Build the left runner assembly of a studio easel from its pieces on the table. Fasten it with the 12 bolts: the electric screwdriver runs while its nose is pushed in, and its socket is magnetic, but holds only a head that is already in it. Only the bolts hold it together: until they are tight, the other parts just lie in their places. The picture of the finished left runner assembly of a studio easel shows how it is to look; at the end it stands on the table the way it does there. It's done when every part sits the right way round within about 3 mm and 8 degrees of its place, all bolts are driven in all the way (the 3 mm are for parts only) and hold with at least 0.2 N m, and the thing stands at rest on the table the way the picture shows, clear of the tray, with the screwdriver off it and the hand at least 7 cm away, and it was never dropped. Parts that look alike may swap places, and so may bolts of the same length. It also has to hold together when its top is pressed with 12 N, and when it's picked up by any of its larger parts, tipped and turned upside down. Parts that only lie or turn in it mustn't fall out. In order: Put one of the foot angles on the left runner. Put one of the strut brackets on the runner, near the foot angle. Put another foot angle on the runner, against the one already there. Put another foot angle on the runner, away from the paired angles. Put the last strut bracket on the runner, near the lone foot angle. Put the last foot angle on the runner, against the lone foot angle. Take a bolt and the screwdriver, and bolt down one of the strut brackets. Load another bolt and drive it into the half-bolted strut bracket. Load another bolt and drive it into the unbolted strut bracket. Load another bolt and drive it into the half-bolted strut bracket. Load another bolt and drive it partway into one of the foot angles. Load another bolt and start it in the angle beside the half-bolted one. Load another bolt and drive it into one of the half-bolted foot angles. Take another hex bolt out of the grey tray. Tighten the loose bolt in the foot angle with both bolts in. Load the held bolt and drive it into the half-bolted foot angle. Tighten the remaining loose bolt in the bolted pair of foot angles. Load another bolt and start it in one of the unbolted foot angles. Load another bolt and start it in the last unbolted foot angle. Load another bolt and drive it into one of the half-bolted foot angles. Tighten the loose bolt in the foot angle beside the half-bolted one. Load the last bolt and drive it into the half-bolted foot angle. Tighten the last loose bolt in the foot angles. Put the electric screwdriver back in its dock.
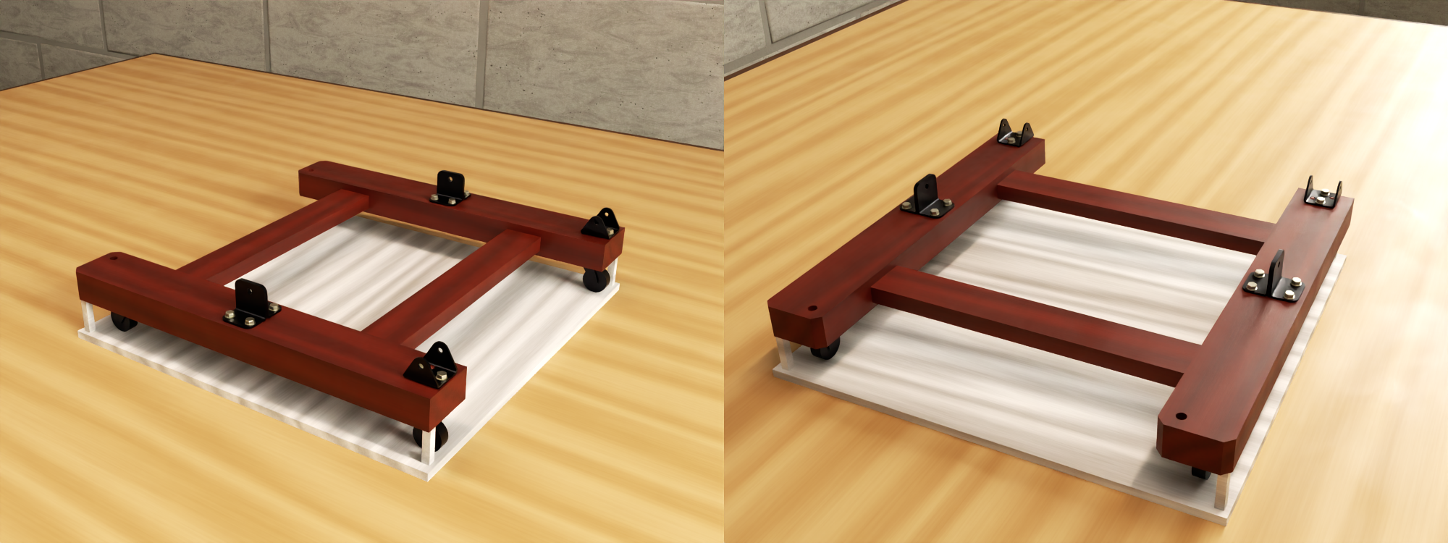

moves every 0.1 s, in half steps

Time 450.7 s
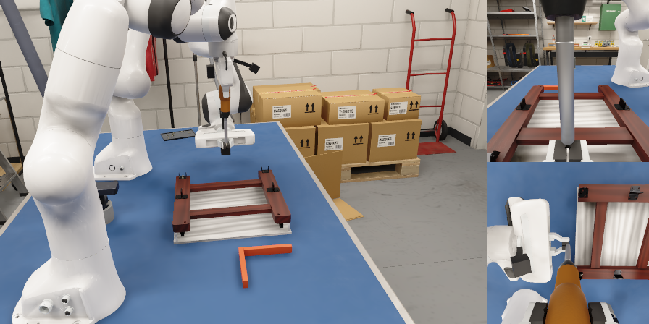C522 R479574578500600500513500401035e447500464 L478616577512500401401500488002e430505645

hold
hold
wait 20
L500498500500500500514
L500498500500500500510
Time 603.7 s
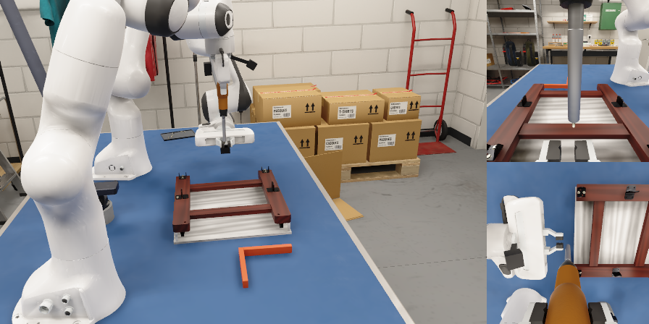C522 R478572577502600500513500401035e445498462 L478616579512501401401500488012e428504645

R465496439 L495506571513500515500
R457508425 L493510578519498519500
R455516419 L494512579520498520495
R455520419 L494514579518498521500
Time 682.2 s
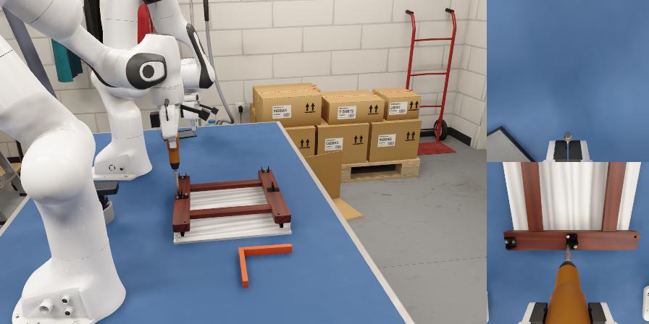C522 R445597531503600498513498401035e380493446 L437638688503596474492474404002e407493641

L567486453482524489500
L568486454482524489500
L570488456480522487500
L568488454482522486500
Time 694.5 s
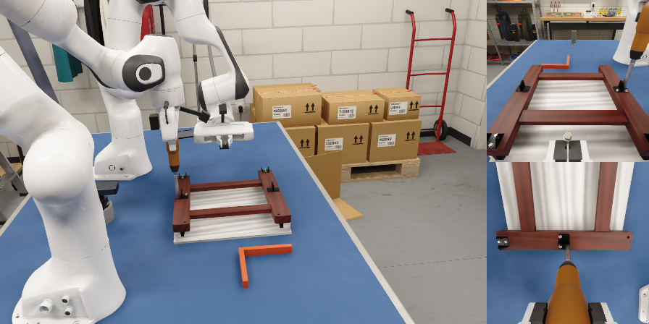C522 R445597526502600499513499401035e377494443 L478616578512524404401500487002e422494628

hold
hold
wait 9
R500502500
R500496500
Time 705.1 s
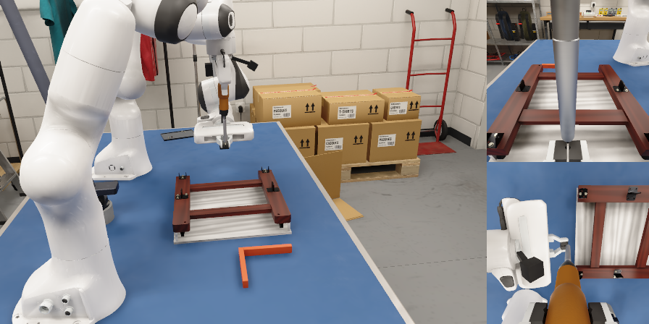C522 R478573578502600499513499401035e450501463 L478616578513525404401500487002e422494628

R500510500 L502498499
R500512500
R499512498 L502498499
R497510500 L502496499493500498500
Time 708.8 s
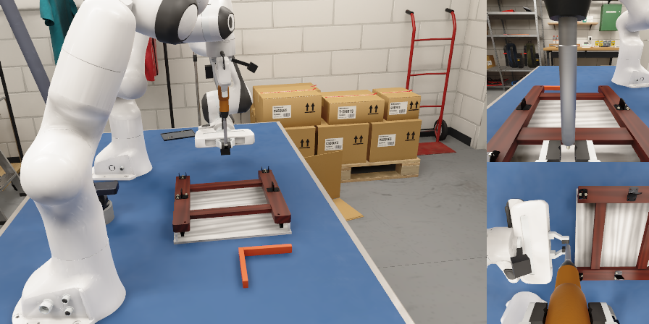C522 R478574578502600499513499401035e450501463 L478616577513500401401500487012e431503639

hold
hold
R499498498
R499490498
R498484497 L499500506
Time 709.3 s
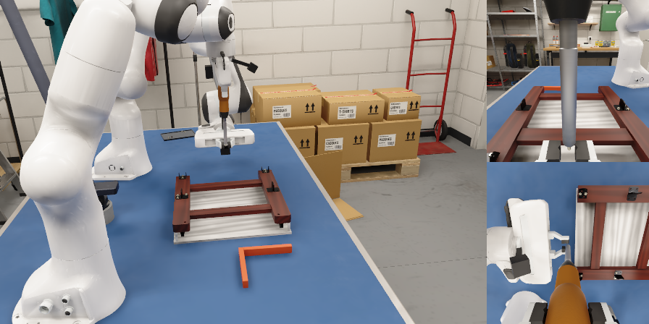C522 R478574578502600499513499401035e450501463 L478616577513500401401500487012e431503639

R495482494 L499502516501500502500
R488482477e485484479 L499504536507500502500
R478482457 L496506558511500504496
R468490439 L493508578518500507500
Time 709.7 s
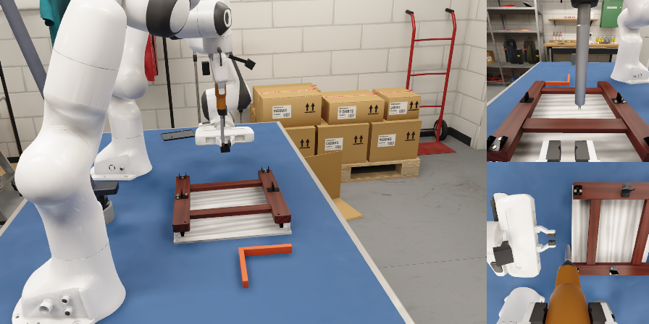C522 R476570573502600500513499401035e446497458 L478617584513504401401499487012e429502640

R461504427 L494510589523500508500
R463514426 L494510586523500508500
R466518433e318474513 L495510574522500509500
R472518439 L495510564520500507500
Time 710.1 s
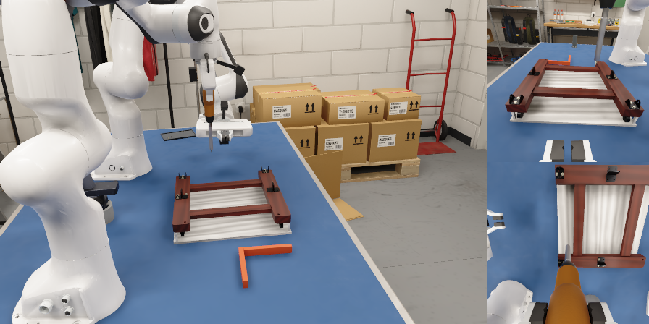C522 R468573559501600499513499401035e417488455 L476619602513521403401495486006e423498639

R471514434 L495510574523500508500
R466514423 L494512586526500508500
R459516418499500498500 L494514596527498510500
R458520416 L494516599528498511500
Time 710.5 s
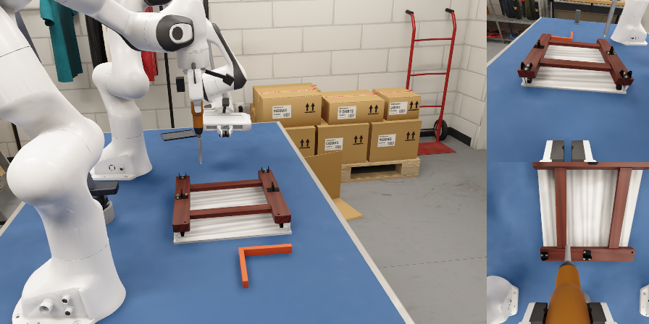C522 R460577543502600500513500401035e388491452 L475621620512538408402492484006e419496639

R459524421 L494514599530496510500
R464530427498500501500 L495512601532496509500
R471534444 L489512603530496510500
R481538464 L484514603530498510500
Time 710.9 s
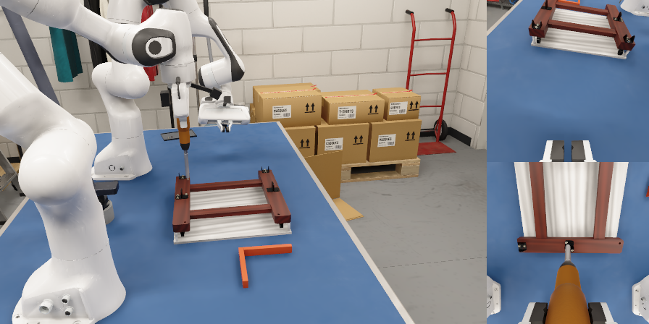C522 R453582529502600501513501401035e375495444 L474624638511555417403489480006e416495640

R491534484497500500500 L476516599530496510500
R496530495 L467514594530496510500
R499522498 L453514584529496509500
R499514498 L443514577530496507500
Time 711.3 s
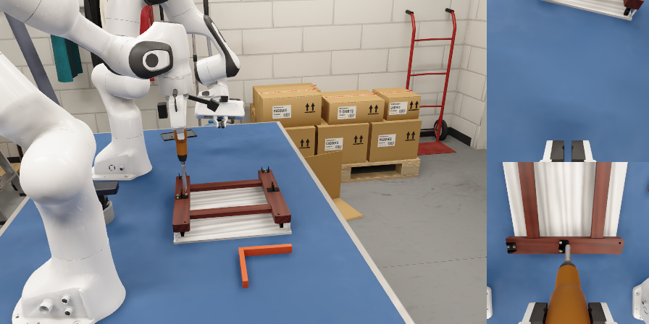C522 R451589526502600500513500401035e375495444 L468627659509572431404487474006e413495641

R500506500 L432516570532494509500
L423516564532494509500
L417514559530496507500
L414514556530496507500
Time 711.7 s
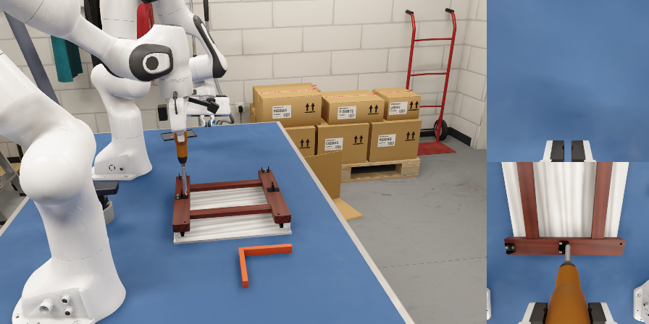C522 R451591526502600500513500401035e376494444 L451630676507587450406488467006e407492639

L414512556532494509500
L413514554530494510500
L413514554530494507500
L413514554530494507500
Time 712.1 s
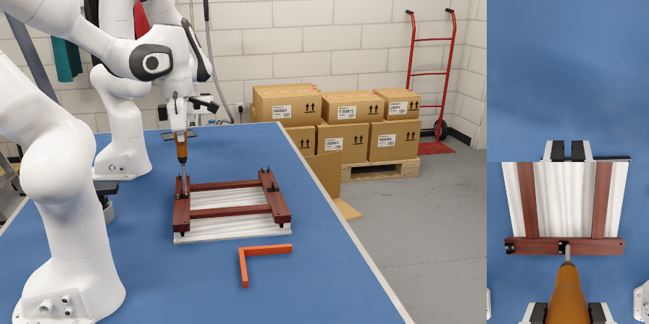C522 R451591526502600500513500401035e376494444 L435632686504595468408491461006e402491638

L414512556530494507500
L416514555530494507500
L420516549529494506500
L429520542525494504500
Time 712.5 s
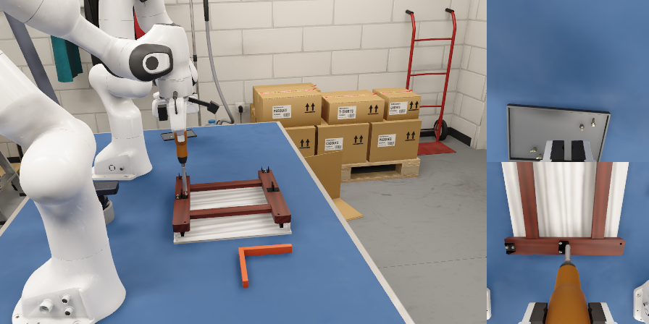C522 R451591526502600500513500401035e376494444 L415635699501600491411497455006e399491640

L448520531518496504500
L469518518511498504500
L486512511
Re492504503
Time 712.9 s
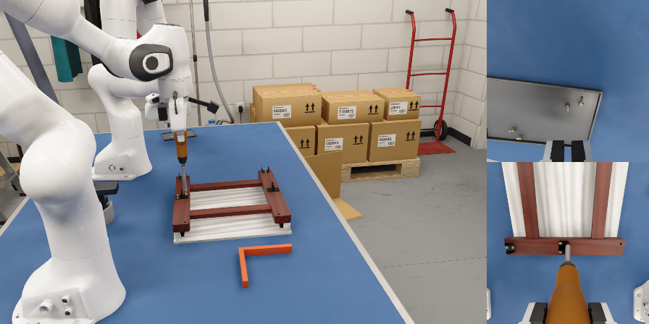C522 R451591526502600500513500401035e376494444 L408639704500600500412499453006e400493645

hold
hold
hold
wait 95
R500500500 L500502500
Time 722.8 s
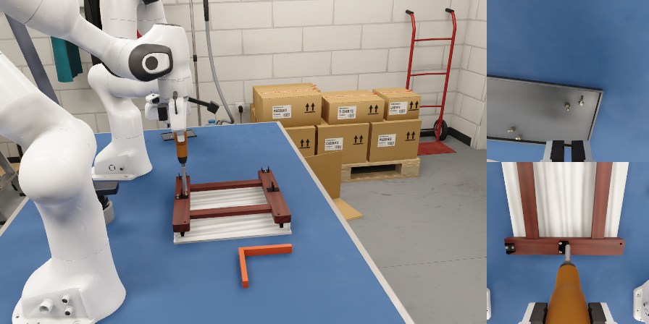C522 R451591526502600500513500401035e375495445 L408639704499600500412499453006e400493645

R500506500 L500506500500498500500
R498512501 L500514500500496500500
R498512501 L500522500502494499500
R501510502 L500530500502494499500e503518535
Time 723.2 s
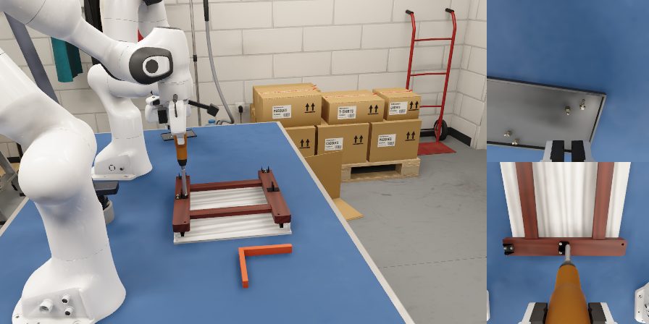C522 R451593526502600500513500401035e376494445 L408642704500600500413500451006e402495648

R501506502 L500532500500494500500
R500504500 L500528500
R500502500 L500520500500498500500
R500502500 L500512500
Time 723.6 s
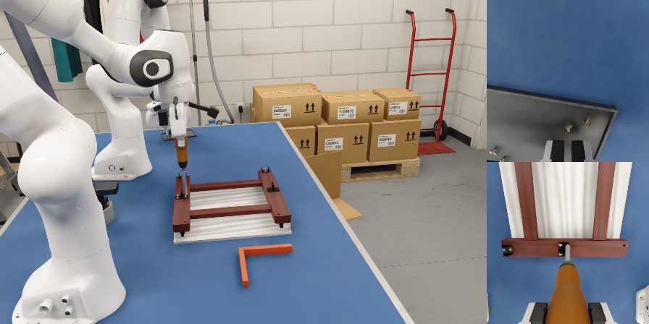C522 R451594527502600500513500401035e377494446 L408647704500600500414500448006e403498655

R500502500 L500508500
R500502500 L501506502
R500504500 L500506500
L500504500
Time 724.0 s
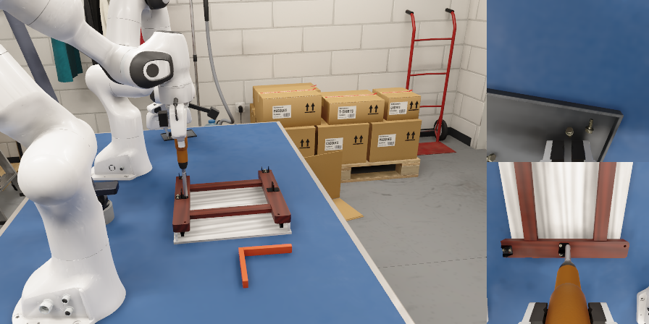C522 R451595527502600500513500401035e378494446 L408649705500600500415500448006e403499656

L500504500
L500504500
L499504498
L500504500
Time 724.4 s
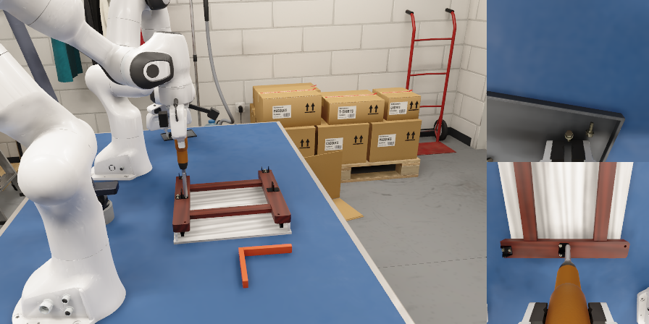C522 R451595527502600500513500401035e378494446 L408650704500600500415500448006e403500657

hold
L502502499
L500502500
L499504498
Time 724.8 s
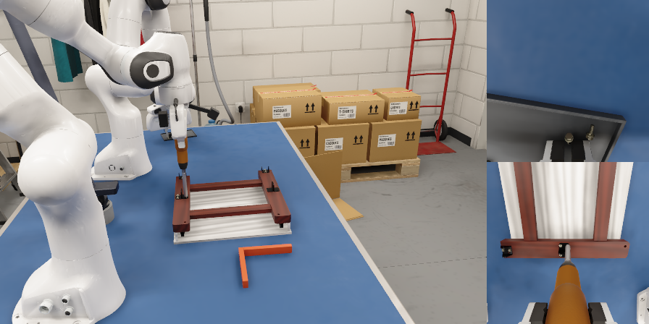C522 R451595527502600500513500401035e378494446 L408650704500600500415500448006e403500658

hold
L501502502
L500500500
hold
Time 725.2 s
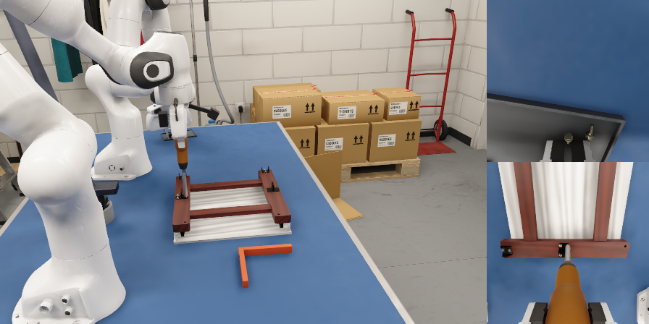C522 R451595527502600500513500401035e378494446 L408650704500600500415500448006e403500658

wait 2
L500500500
hold
R500500500
hold
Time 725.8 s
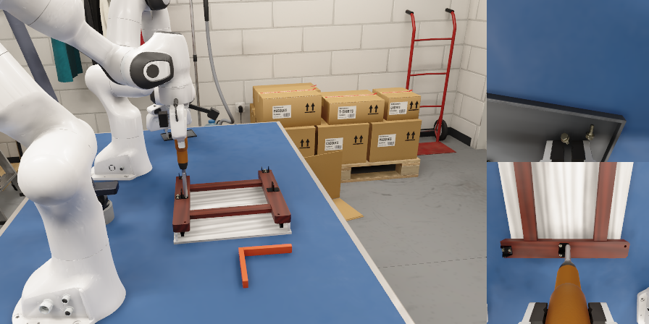C522 R451595527502600500513500401035e378494446 L408650704500600500415500448006e403500658

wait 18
L500502500
hold
R500500500
R500502500
R500504500
hold
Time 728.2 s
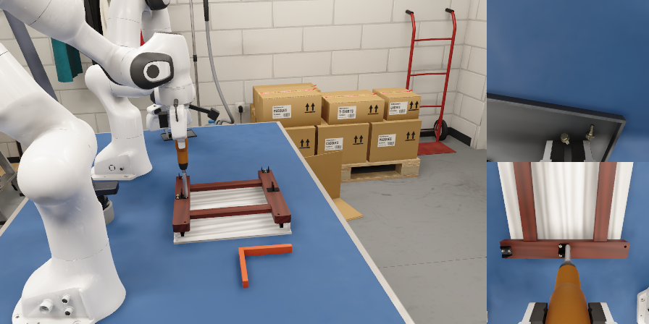C522 R451596527502600500513499401035e378494447 L408650704500600500415500448006e403500658

hold
hold
hold
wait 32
L500500500
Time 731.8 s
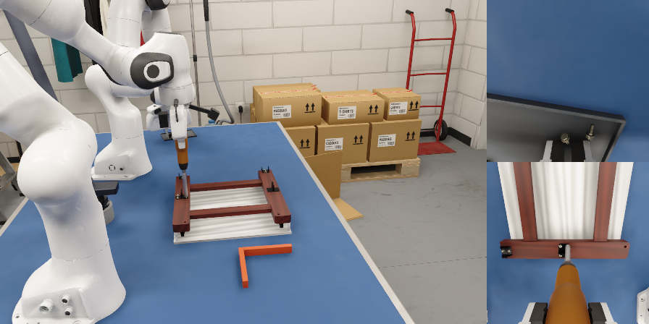C522 R451596527502600500513499401035e378494447 L408650704500600500415500448006e403500658

R499506498 L500494500
R499508498 L500486500
R499508498 L500480500
R500508500 L499484498500508500503
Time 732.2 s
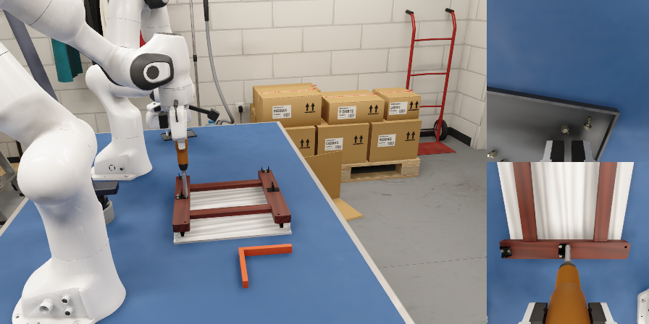C522 R451596527503600500513500401035e378494447 L408647704500600500414500449006e403499655

L499490498500520500500
L499494498500536500500
L500494497500556500500
L500494497500570500500
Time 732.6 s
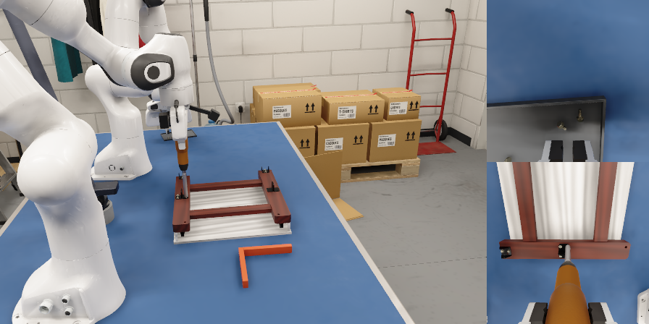C522 R452596527502600500513500401035e379494447 L408646704500600500402500479008e401497654

R499508498 L500492497500578500500
L499492496500578500500
L499492496500578500500
L499492496500578500500
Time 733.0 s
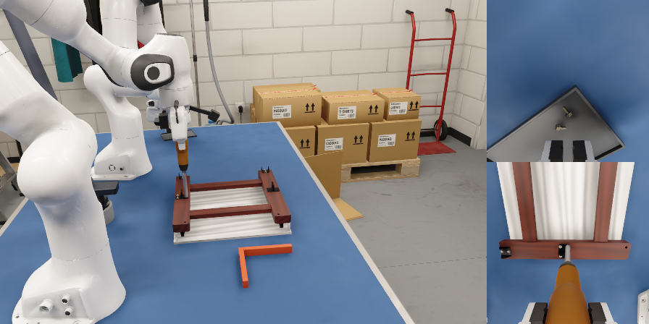C522 R452596527502600500513500401035e379493447 L408645703500600500405499531008e397496652

R498508501 L499492496499578498500
L501492494499580498500
L499492496500578500500
L499490496500578500500
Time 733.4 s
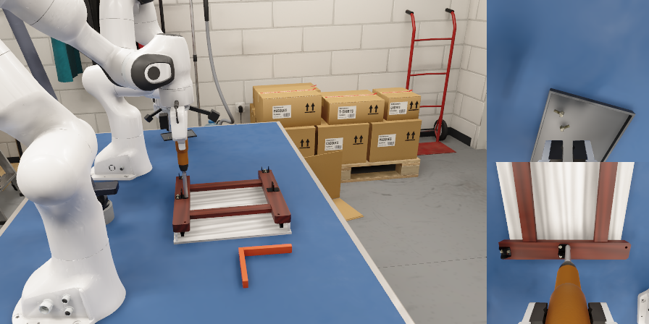C522 R452597527502600499513499401035e379493447 L408643702500600500439500579008e393495651

L498492494500578500500
L498492494499578498500
R500508500 L498492494499578498500
L499490496500578500500
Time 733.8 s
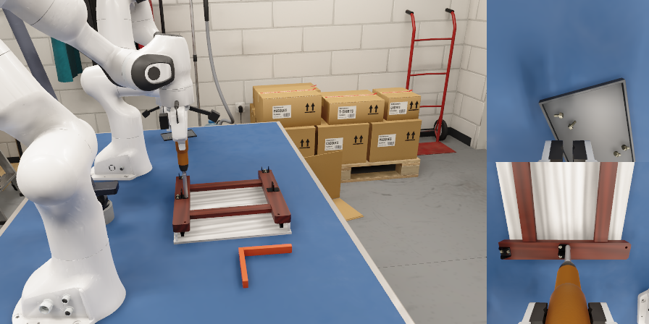C522 R452597527502600499513499401035e379493447 L407641700500600500502500600008e390493648

L500492493500578500500
R499506498 L500494493500578500500
L500492493500578500500
L500492493500580500500
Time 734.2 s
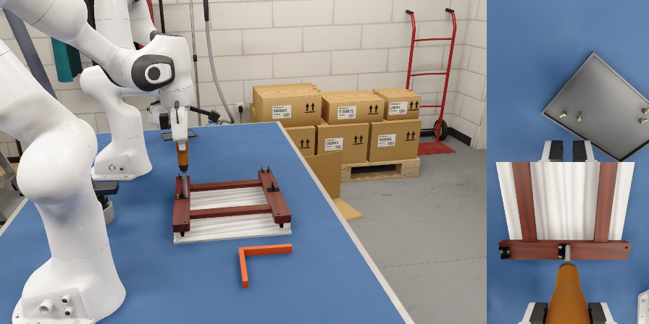C522 R452597527502600500513499401035e379493447 L407639699500600500558500582008e388492646

L500492493499580498500
L500496493499574498500
L498498494500564500500
L498504494500548500500
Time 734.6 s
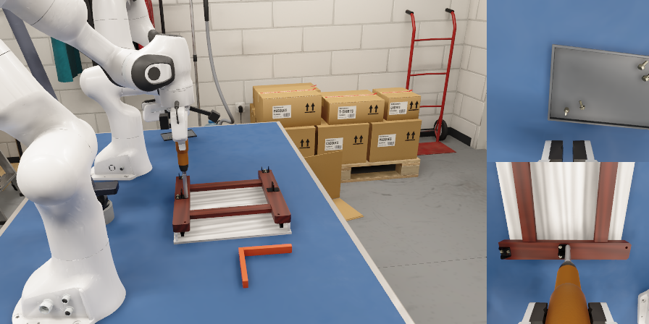C522 R452597527502600500513499401035e379493447 L407638697500600500591500541008e387492644

L499506496500528500500e488504507
L499506496500514500500
hold
hold
